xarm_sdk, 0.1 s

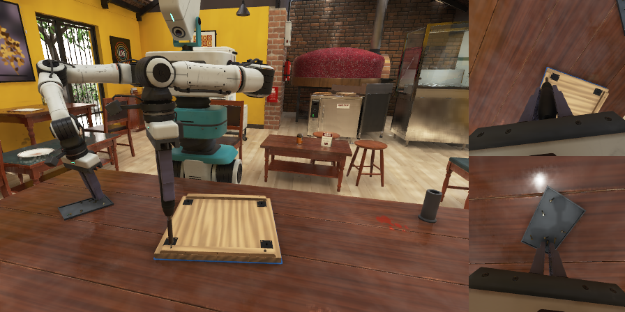R 402 -222 25, -25 5 -97, -20 -98 0, 10. L 599 165 179, -1 2 -100, -77 -64 0, 30. Base. Camera 1078 443 440, -92 -23 -31, -24 97 1
right.set_servo_cartesian([402.3, -222.0, 24.8, 179.8, 14.6, -11.8])
right.set_gripper_position(66)
left.set_servo_cartesian([599.2, 165.3, 179.3, -179.8, 1.0, -50.4])
left.set_gripper_position(199)
base.move(0.0, 0.0, 0.0)

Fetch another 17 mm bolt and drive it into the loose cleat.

right.set_servo_cartesian([395.9, -221.3, 33.9, 179.8, 10.4, -12.3])
right.set_gripper_position(86)
left.set_servo_cartesian([599.4, 164.7, 180.3, -179.7, 1.1, -50.3])
left.set_gripper_position(0)
base.move(0.0, 0.1, 0.0)
